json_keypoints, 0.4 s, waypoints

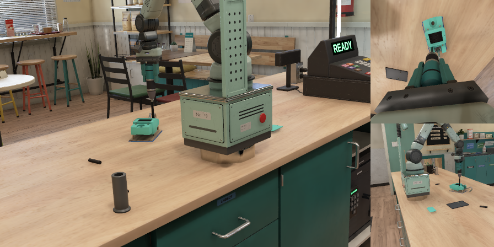R 422 -38 231, 0 0 -100, 87 50 0, 36. Camera -1038 1251 552, 68 -69 -26, -72 -69 -5
{"arm": {"points": [421.4, -38.2, 351.2, 397.6, -52.4, 231.1, 446.3, -24.2, 231.3]}}

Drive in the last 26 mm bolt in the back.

{"arm": {"points": [422.0, -38.5, 358.5, 413.5, -43.3, 238.4, 431.0, -33.3, 238.5]}}
